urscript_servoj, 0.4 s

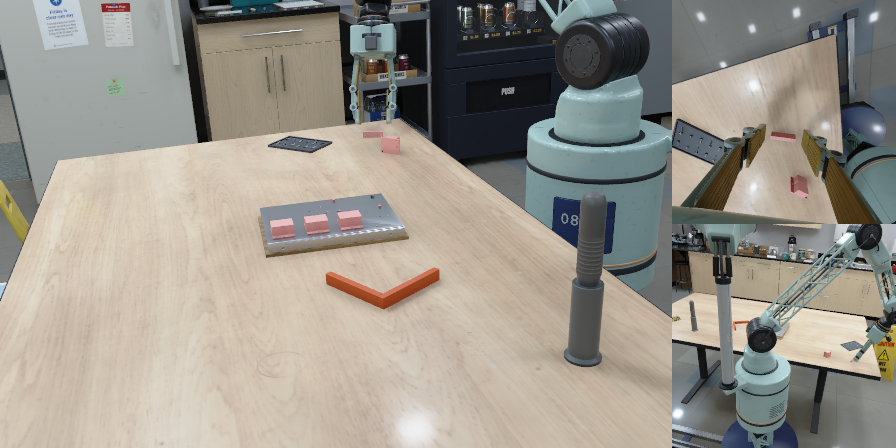R joints 117 39 111 20 47 -149, -188 -607 53, 33 9 -94, -27 96 0, 72. Torso joints 5. Base. Camera 1643 177 550, -83 -42 -38, -43 90 -6
servoj([2.0426, 0.6739, 1.9342, 0.3534, 0.8176, -2.6016])
rq_move(151)
set_torso([0.005])
set_base([0.000, 0.000, 0.0000])

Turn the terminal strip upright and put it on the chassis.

servoj([2.0415, 0.6763, 1.9375, 0.3553, 0.8100, -2.6023])
rq_move(147)
